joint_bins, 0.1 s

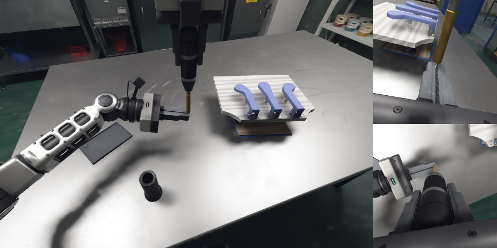R joints 110 16 -89 79 108 -99 67, 463 -35 1049, 0 0 -100, -4 -100 0, 37. L joints 40 29 -50 87 118 -52 107, 460 -25 878, -1 -98 -21, -100 0 0, 2. Torso joints 350. Base. Head -4 48. Camera 119 -6 1221, 67 -5 -74, -7 -100 0

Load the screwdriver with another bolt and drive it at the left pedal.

127 128 128 129 127 129 128 62 128 128 128 128 128 128 128 0 128 128 128 128 128 128
